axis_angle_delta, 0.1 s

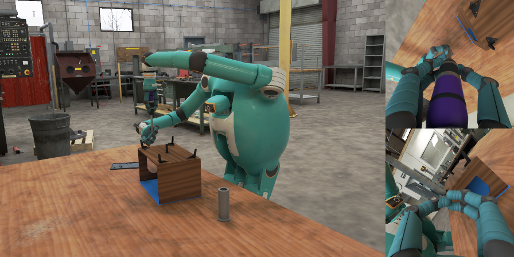R 399 -193 939, 17 99 0, 61 -11 -78, 0, tips 0 -5 128, 12 3 130, -12 3 130. L 404 -198 1079, 1 -3 -100, 76 64 -1, 21, tips 0 19 144, 12 -20 146, -12 -18 146. Base. Camera 1099 1338 1319, -51 -84 -20, -85 52 -3

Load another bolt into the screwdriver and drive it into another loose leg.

right position: 0.0 0.0 0.0; thumb: 0.0 -0.5 0.1; index: 0.0 0.6 0.1; middle: 0.0 0.5 0.1
left position: 0.0 0.0 0.2; rotation: -0.82 0.57 0.06 0.1; gripper: 0.6; thumb: 0.0 -3.0 -1.5; index: 0.0 2.5 -1.1; middle: 0.0 2.0 -0.9
base: 0.0 0.0 0.0
